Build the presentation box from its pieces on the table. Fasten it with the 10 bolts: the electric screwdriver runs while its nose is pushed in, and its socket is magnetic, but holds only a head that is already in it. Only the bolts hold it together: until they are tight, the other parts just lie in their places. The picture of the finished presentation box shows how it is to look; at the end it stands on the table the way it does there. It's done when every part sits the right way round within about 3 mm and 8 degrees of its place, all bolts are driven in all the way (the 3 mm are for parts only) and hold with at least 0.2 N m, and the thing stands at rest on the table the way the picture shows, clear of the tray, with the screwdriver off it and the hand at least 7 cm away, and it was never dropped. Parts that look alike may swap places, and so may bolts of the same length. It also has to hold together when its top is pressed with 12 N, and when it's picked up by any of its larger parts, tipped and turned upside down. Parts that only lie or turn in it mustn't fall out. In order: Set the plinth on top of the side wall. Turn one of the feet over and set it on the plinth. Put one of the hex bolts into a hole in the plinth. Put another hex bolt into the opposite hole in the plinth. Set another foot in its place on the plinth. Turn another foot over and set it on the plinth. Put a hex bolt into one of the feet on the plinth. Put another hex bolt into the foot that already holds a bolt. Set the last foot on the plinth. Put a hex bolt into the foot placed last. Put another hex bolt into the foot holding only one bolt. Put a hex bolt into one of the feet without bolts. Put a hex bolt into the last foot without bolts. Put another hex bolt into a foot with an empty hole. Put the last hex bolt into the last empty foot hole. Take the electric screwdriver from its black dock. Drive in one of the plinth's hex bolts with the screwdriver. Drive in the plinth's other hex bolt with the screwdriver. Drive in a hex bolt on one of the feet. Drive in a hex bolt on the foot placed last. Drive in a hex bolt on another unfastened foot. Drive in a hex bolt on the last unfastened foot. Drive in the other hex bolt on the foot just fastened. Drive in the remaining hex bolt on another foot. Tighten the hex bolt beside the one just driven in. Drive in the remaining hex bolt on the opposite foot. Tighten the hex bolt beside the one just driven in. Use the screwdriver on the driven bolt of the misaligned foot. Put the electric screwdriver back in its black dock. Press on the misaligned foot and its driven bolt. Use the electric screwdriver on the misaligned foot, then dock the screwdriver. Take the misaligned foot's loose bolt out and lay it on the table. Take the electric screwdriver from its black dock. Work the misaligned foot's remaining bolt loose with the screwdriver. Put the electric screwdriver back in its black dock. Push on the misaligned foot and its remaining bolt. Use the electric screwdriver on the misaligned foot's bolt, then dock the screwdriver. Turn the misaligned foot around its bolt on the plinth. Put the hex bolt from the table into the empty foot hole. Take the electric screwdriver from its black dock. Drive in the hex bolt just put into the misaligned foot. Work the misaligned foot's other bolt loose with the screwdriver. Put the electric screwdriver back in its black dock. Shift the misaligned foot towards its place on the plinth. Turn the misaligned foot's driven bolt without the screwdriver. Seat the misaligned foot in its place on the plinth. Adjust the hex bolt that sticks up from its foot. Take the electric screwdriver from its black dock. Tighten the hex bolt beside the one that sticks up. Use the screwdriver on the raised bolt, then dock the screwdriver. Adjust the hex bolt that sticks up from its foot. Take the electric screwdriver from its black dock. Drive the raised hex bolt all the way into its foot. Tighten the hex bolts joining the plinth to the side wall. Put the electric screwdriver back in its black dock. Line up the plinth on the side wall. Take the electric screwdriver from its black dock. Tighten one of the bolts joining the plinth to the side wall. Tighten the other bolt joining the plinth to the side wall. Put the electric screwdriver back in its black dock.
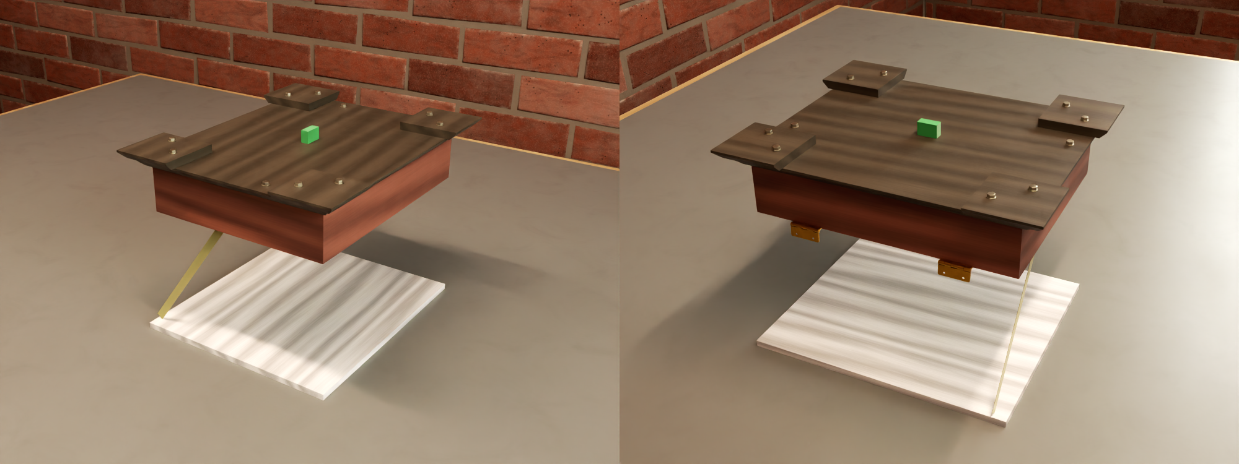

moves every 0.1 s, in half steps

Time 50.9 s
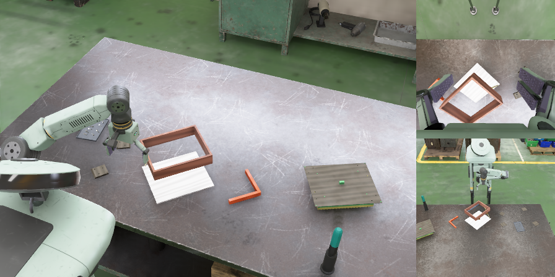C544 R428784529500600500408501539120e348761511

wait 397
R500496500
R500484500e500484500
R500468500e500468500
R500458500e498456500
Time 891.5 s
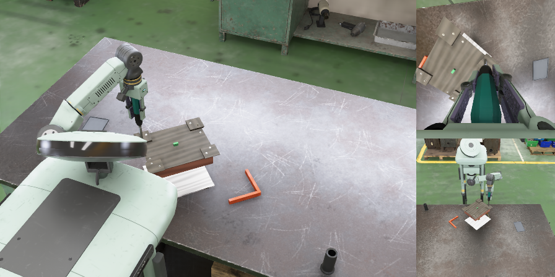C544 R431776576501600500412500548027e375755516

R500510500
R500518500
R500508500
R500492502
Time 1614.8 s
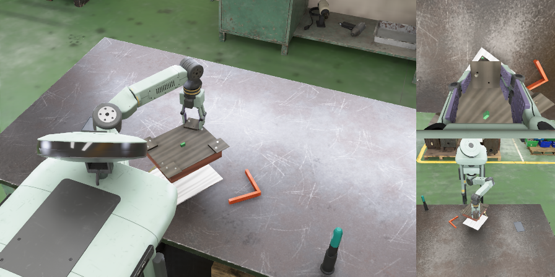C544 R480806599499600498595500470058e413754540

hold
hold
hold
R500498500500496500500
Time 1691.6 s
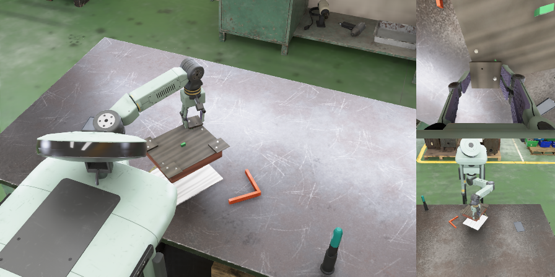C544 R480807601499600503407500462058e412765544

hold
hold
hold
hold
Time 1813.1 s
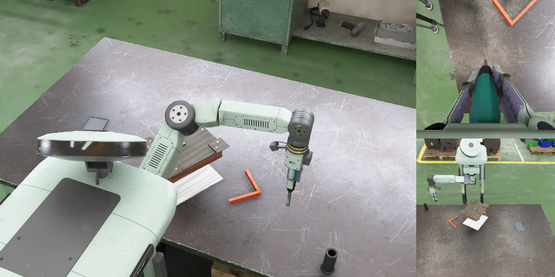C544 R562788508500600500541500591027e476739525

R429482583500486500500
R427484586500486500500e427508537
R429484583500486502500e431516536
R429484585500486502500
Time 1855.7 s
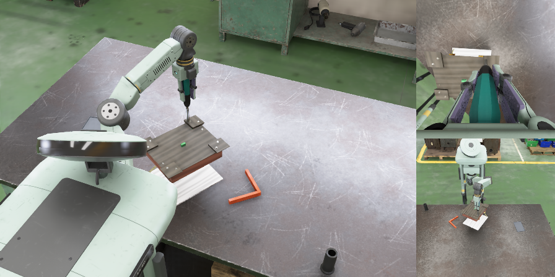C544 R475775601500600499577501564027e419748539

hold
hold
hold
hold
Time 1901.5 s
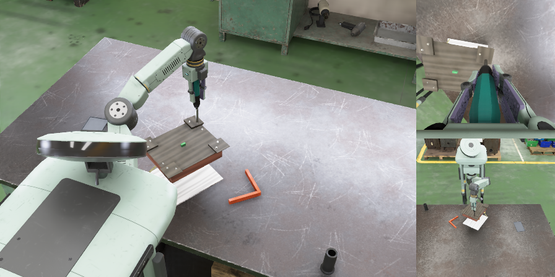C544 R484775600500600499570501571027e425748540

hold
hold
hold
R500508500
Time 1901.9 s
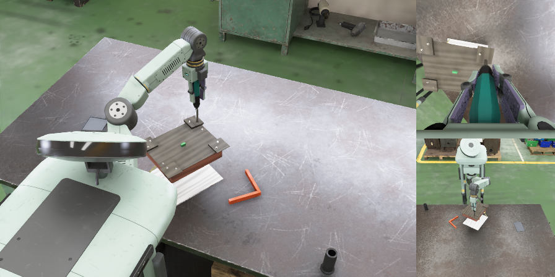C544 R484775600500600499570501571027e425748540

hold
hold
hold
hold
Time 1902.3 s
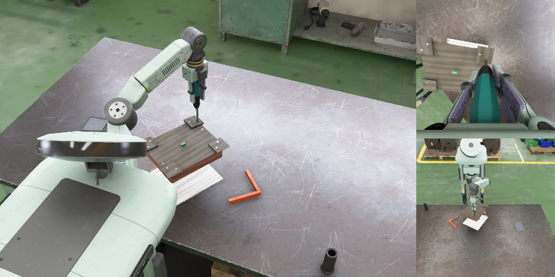C544 R484776600500600499570501571027e425748540

hold
R500508502
hold
hold
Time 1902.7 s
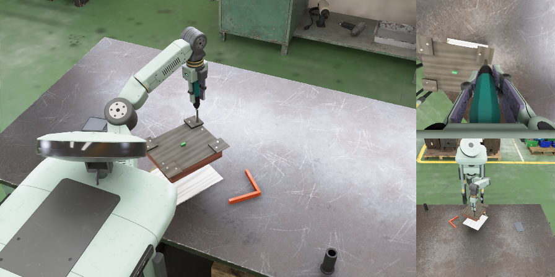C544 R484776600500600499570501571027e425748541

hold
hold
R500508500
hold
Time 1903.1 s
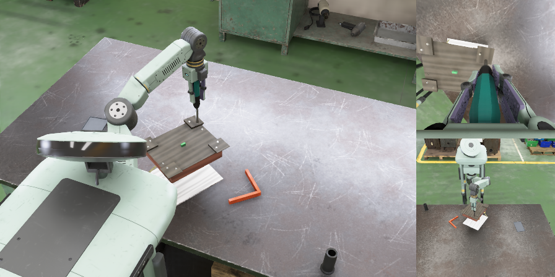C544 R484776600500600499570501571027e425748541

R500506500
R500500502
R500496502
R500498500
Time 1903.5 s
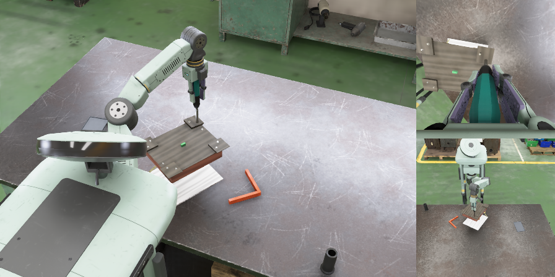C544 R484776600500600498570501571027e425748541

hold
hold
R500498500
hold
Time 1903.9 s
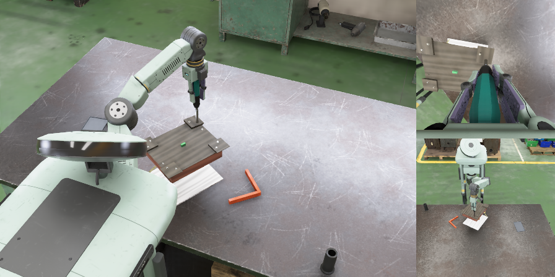C544 R484776600500600498570501571027e425748540

hold
hold
hold
hold
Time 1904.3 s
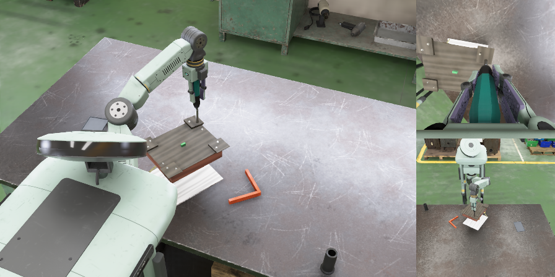C544 R484776600500600498570501571027e425748540

hold
hold
hold
hold
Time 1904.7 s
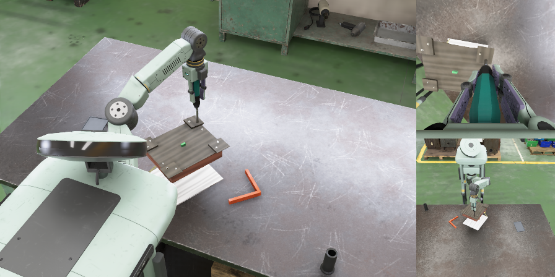C544 R484776600500600498570501571027e425748540

hold
hold
hold
hold
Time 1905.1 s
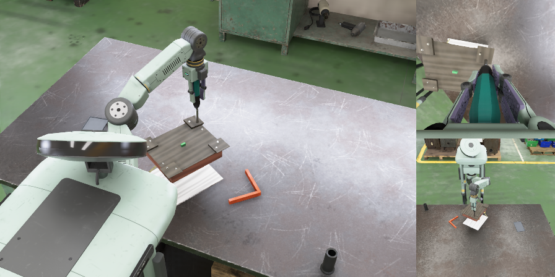C544 R484776600500600498570501571027e425748540

hold
hold
hold
hold
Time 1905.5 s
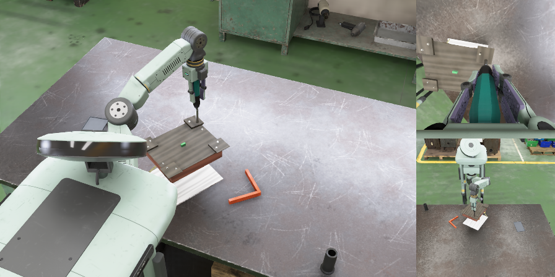C544 R484776600500600498570501571027e425748540

hold
hold
hold
hold
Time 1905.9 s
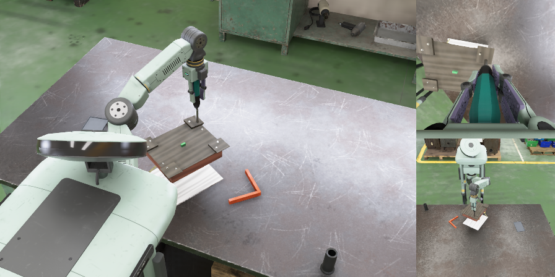C544 R484776600500600498570501571027e425748540

hold
hold
hold
hold
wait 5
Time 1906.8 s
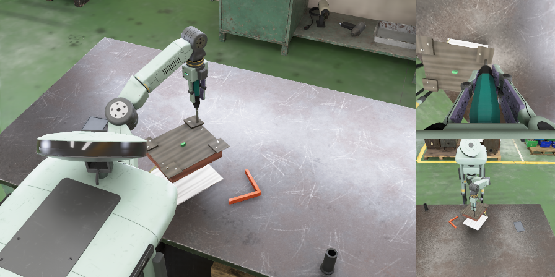C544 R484776600500600498570501571027e425748540

hold
hold
hold
hold
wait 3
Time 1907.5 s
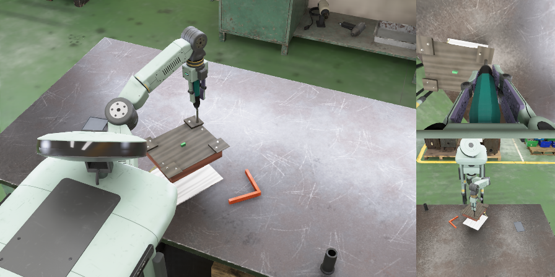C544 R484776600500600498570501571027e425748540

hold
hold
hold
hold
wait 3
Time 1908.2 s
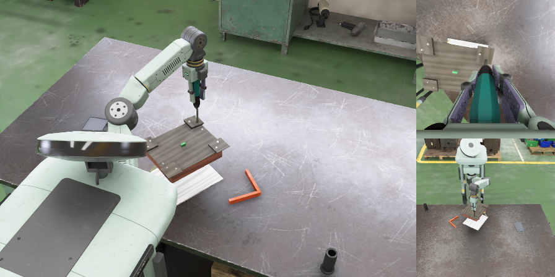C544 R484776600500600498570501571027e425748540

R500500500
R500508500
R500516500
R500518500
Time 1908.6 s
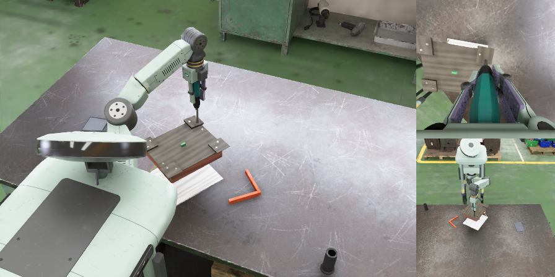C544 R484776600500600499570501571027e425748541

hold
R500508502
R500502502
R500496502
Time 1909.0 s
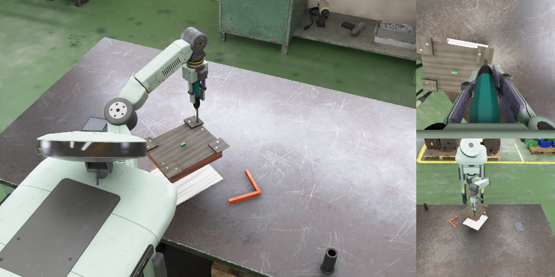C544 R484776600500600499570501571027e425748541

R500492500
hold
R500498500
hold
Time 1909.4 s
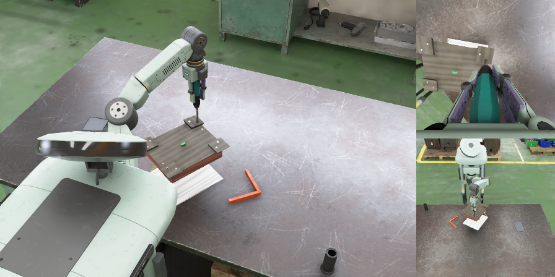C544 R484776600500600498570501571027e425748540

R500500500
hold
hold
hold
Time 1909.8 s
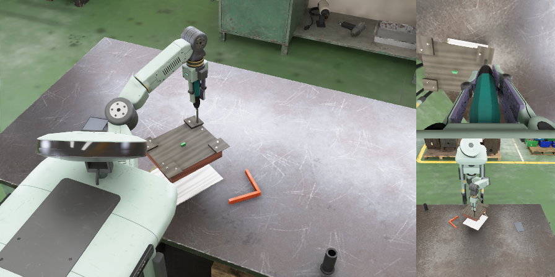C544 R484776600500600498570501571027e425748540

hold
hold
hold
hold
hold
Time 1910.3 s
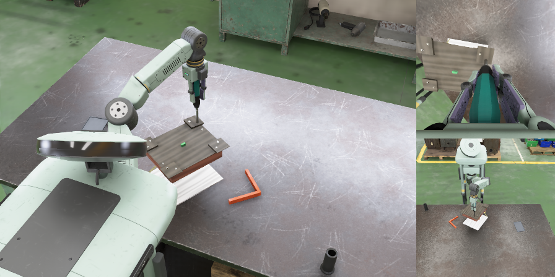C544 R484776600500600498570501571027e425748541

hold
hold
R500508500
R500516500
R500518500
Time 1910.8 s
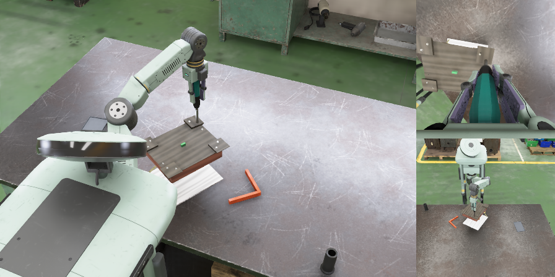C544 R484776600500600499570501571027e425748541

hold
R500500502
R500490502
R500492500
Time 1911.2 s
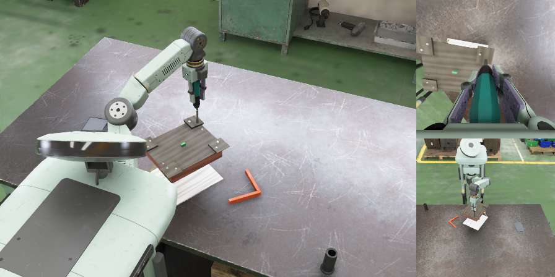C544 R484776600500600498570501571027e425748541

R500498500
hold
hold
hold
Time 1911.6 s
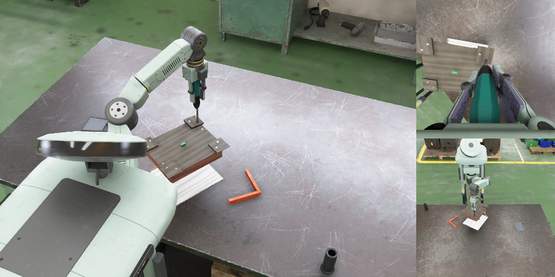C544 R484776600500600498570501571027e425748540

hold
hold
hold
hold
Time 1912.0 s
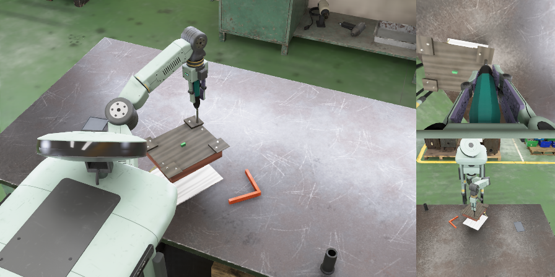C544 R484776600500600498570501571027e425748541

hold
hold
hold
hold
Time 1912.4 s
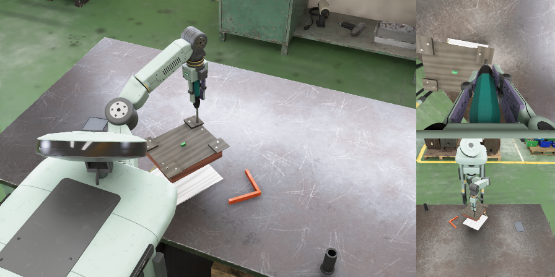C544 R484776600500600498570501571027e425748541

hold
hold
hold
hold
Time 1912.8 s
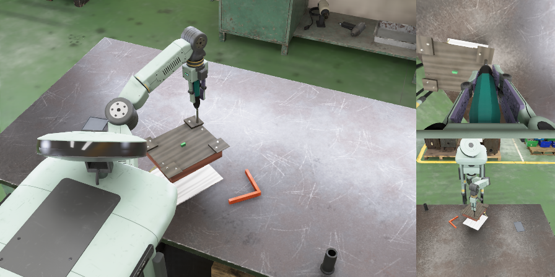C544 R484776600500600498570501571027e425748541

hold
hold
hold
hold
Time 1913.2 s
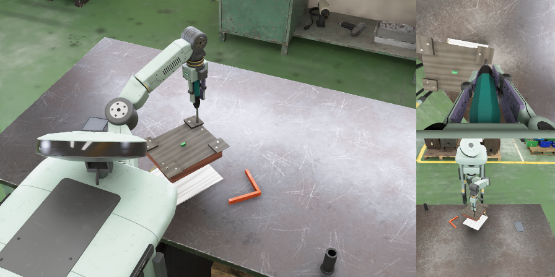C544 R484776600500600498570501571027e425748541

hold
hold
hold
hold
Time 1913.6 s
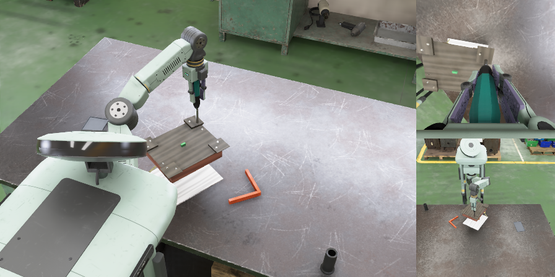C544 R484776600500600498570501571027e425748541

hold
hold
hold
hold
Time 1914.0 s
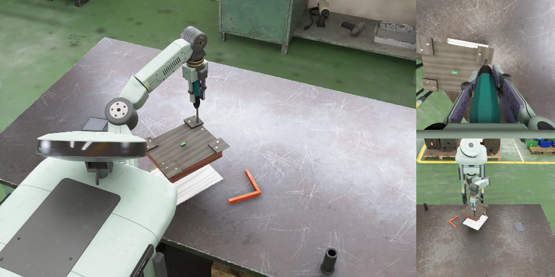C544 R484776600500600498570501571027e425748541

hold
hold
hold
hold
